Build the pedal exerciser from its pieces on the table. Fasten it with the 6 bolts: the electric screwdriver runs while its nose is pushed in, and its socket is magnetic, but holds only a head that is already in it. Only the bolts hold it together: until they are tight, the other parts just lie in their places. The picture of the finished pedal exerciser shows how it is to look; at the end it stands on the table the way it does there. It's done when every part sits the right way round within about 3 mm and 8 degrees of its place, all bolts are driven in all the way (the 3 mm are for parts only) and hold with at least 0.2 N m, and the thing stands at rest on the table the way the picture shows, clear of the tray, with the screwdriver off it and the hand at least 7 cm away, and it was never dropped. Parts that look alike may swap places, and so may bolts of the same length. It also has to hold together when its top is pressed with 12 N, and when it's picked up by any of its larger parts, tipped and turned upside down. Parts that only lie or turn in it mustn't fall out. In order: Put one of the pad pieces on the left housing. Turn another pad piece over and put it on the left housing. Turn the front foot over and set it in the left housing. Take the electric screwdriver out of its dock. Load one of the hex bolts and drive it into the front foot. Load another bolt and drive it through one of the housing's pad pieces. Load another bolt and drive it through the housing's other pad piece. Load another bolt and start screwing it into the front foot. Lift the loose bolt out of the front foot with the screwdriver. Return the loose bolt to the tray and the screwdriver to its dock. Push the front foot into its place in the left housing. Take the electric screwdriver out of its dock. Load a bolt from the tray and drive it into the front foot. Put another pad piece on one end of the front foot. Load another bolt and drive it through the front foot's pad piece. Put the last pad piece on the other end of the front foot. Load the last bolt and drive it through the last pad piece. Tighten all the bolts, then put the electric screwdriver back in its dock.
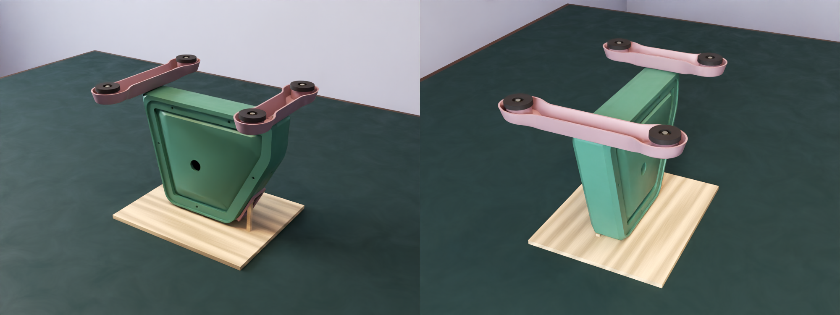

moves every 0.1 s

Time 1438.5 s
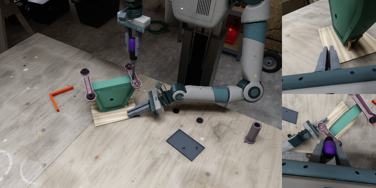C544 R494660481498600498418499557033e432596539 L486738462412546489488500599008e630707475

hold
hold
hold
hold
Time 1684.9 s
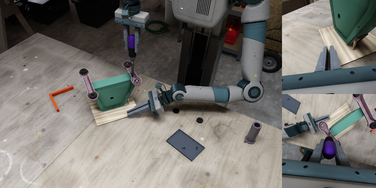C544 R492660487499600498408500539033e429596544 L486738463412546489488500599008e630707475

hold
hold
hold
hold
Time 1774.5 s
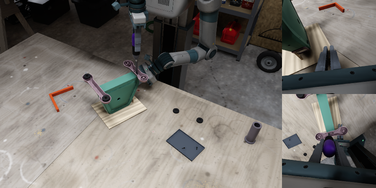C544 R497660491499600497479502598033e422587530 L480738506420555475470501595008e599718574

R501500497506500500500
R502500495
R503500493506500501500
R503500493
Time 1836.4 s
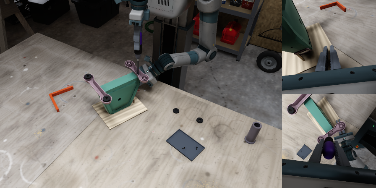C544 R498660493497600491519509598033e423581532 L481738504421556475471500596008e599719571

hold
hold
hold
hold
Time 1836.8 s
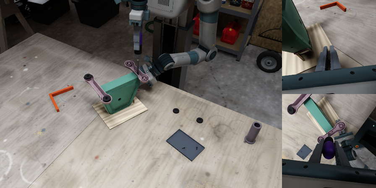C544 R498660493498600491519509598033e423581532 L481738504421556475471500596008e599719571

hold
hold
hold
hold
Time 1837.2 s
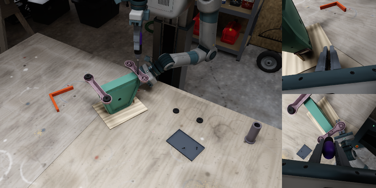C544 R498660493498600491519509598033e423581532 L481738504421556475471500596008e599719571

hold
hold
hold
hold
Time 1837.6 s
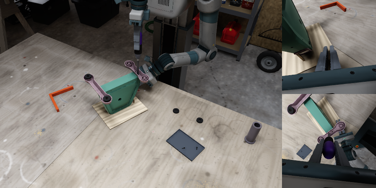C544 R498660493498600491519509598033e423581532 L481738503421556475471500596008e599719571

hold
hold
hold
hold
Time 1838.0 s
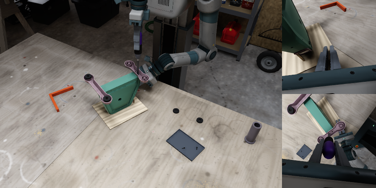C544 R498660493498600491519509598033e423581532 L481738503421556475471500596008e599719571

hold
hold
hold
hold
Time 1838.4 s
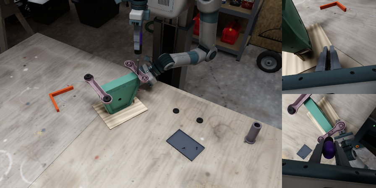C544 R498660493498600491519509598033e423581532 L481738503421556475471501596008e599719571

hold
R500500499501500500500
R502500498504500503500
R504500497505500505500
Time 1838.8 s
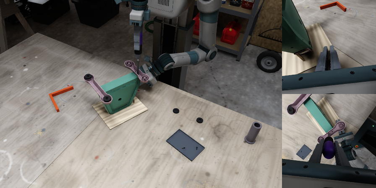C544 R499659492497600492519508598033e423581532 L481738503421556475471501596008e599719571

R506501495506500505500
R505502495
R504505496503500501500
R502507498
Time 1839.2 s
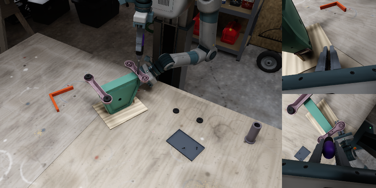C544 R500660491493600496518505598033e429580529 L481738503421556475471501596008e599719571

R501509498
R500510498
hold
R500508498
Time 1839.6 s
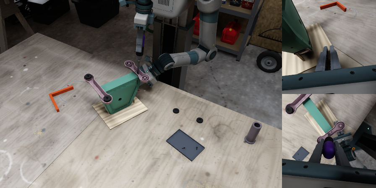C544 R500661491492600498518503598033e430581528 L481738504421556475471501596008e599719571

hold
hold
hold
R498507499
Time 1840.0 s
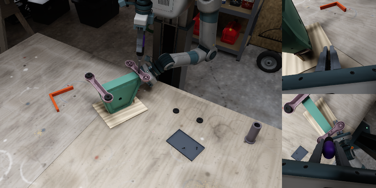C544 R501661491494600501517501599033e430582528 L481738504421556475471501596008e599719571

R495503498497502498500
R493500497497502497500
R491498496498502496500
R491497496498501496500
